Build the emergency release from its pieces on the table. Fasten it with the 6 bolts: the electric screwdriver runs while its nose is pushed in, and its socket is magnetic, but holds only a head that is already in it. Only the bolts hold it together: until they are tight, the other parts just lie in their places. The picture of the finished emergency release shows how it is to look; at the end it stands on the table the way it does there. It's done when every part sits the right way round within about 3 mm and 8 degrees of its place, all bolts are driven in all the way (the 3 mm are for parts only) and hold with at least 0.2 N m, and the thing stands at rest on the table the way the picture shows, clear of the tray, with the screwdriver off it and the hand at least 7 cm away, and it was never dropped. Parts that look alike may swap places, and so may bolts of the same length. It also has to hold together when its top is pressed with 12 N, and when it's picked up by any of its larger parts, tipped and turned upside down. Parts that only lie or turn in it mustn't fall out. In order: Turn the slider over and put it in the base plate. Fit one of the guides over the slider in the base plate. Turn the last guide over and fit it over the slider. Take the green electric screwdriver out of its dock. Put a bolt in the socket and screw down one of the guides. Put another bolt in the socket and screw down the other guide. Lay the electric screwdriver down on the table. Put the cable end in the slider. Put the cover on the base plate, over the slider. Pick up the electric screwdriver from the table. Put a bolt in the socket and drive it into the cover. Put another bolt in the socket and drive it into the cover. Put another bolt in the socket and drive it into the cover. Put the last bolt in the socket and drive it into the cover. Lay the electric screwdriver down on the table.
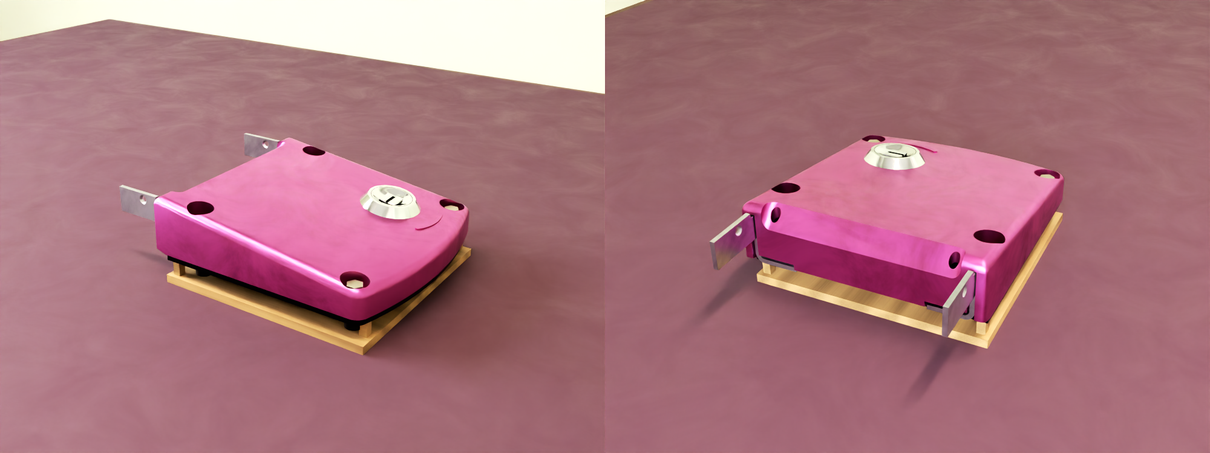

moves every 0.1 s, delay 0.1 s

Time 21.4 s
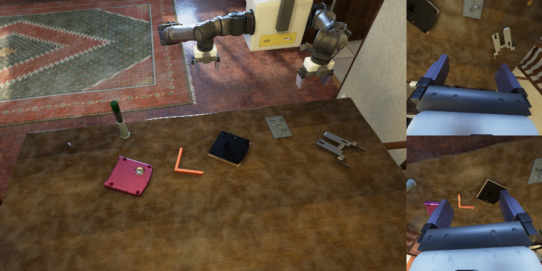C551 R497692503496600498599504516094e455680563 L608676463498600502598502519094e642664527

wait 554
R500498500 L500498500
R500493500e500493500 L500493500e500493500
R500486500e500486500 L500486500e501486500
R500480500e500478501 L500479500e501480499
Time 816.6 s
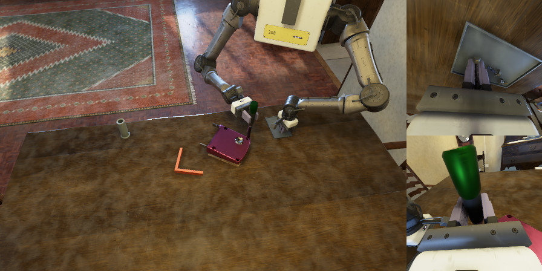C551 R555724458551500414414498449029e499735574 L599769484499600497456502590004e669690454

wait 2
R500500500
R500501500
R500502500
R500503500
R500503500
R500503500
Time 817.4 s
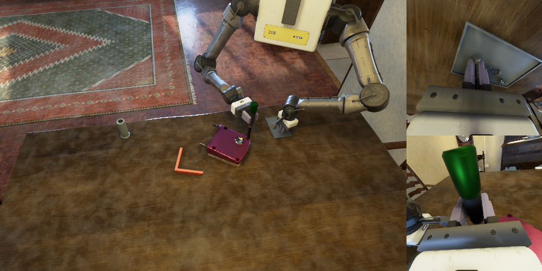C551 R555726458551500414414498449029e499735574 L599769484499600497456502590004e669690454

R500503500
hold
R500500500501500500500
hold
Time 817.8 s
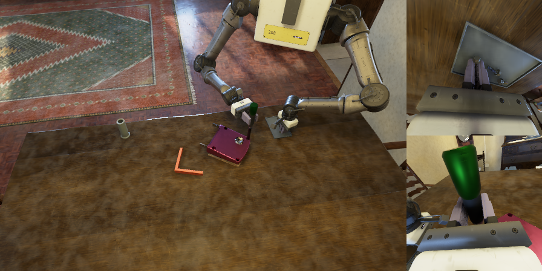C551 R555727458551500414414498449029e498734574 L599769484499600497456502590004e669690454

hold
hold
R500501501
R500502501
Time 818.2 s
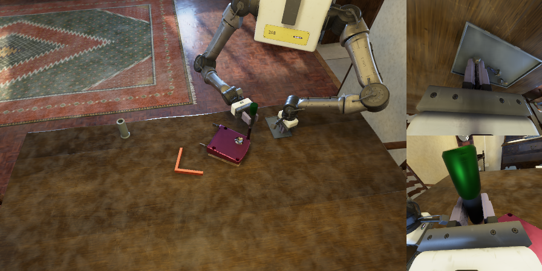C551 R555727458551501414414498449029e499735574 L599769484499600497456502590004e669690454

R500503501
R500503500
hold
hold
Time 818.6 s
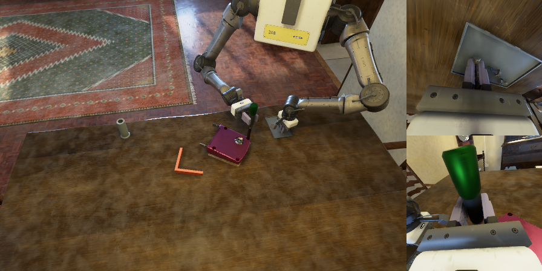C551 R555727458551500414414498449029e498734574 L599769484499600497456502590004e669690454

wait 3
R500502501
R500503501
hold
R500503501
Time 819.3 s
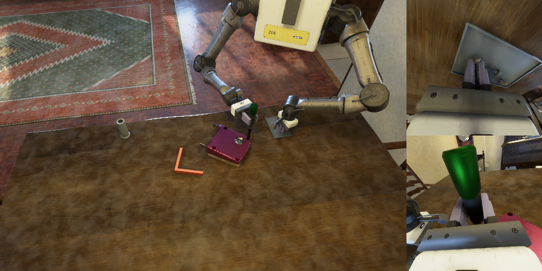C551 R555728458551500414414498449029e498734574 L599769484499600497456502590004e669690454

R500504501
hold
hold
hold
hold
